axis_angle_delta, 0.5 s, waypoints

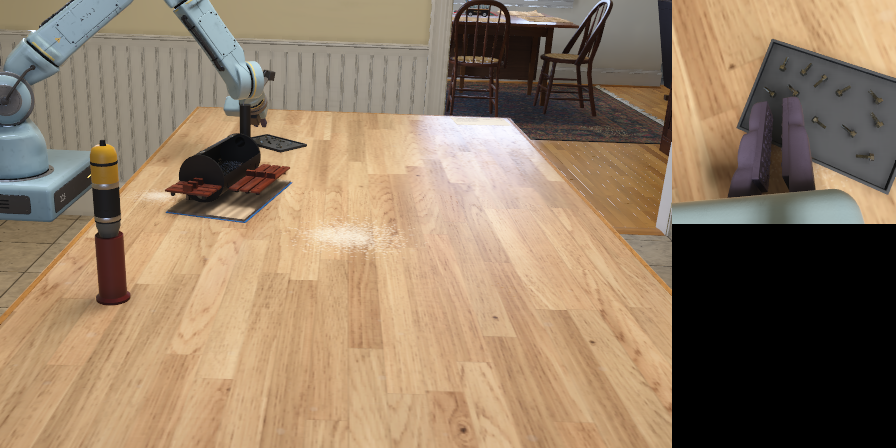R 580 292 56, 11 74 -67, 99 -14 0, 9. Base. Camera 844 -1648 488, -3 94 -34, 100 4 3

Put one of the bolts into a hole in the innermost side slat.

position: -0.4 1.3 -0.7; rotation: 0.18 -0.08 -0.98 33.2; gripper: 1.0
